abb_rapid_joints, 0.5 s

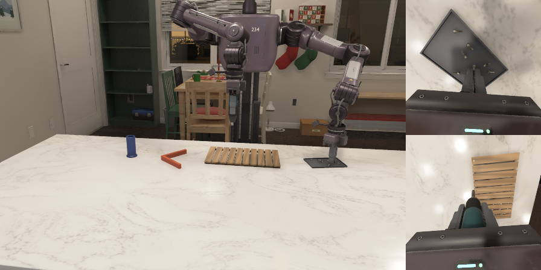R joints 107 11 -115 81 -71 19 70, 527 -34 998, 0 0 -100, -100 0 0, 33. L joints 52 62 -80 84 -64 -14 160, 437 378 778, 0 0 -100, -80 61 0, 2. Torso joints 782. Base. Camera 1741 43 1273, -94 -15 -30, -16 99 0
T_ROB_R: MoveAbsJ [106.8,10.7,-115.1,80.9,-70.8,19.4,69.9], vmax, fine, tool0;
T_ROB_R: g_MoveTo 33.1;
T_ROB_L: MoveAbsJ [51.6,62.0,-79.5,84.0,-63.9,-14.4,159.7], vmax, fine, tool0;
T_ROB_L: g_MoveTo 2.2;
Set_torso [782.2];
Set_base [0.0,0.0,0.0];

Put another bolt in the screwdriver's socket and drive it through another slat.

T_ROB_R: MoveAbsJ [107.1,10.9,-115.0,81.1,-71.0,19.5,69.9], vmax, fine, tool0;
T_ROB_R: g_MoveTo 0.0;
T_ROB_L: MoveAbsJ [60.1,62.5,-83.0,92.0,-70.4,-14.0,133.0], vmax, fine, tool0;
T_ROB_L: g_MoveTo 4.8;
Set_torso [781.1];
Set_base [0.2,0.1,0.0];
